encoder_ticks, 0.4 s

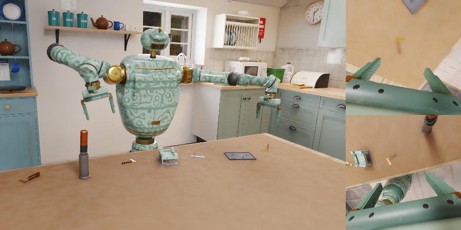R joints 24 113 -18 125 140 -79 52, 359 -390 241, 6 22 -97, -12 -97 -22, 110. L joints 93 64 -80 65 123 -113 141, 532 537 181, 0 0 -100, -97 -24 0, 110. Torso joints 276. Base. Camera 1618 -724 549, -84 48 -23, 49 87 4
2320,3330,1842,3465,3641,1146,2644,110,3107,2777,1142,2786,3444,761,3657,110,276,0,0,2048

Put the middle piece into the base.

2519,3100,1702,3419,3653,997,2666,110,3100,2773,1141,2779,3438,770,3649,110,280,0,0,2048
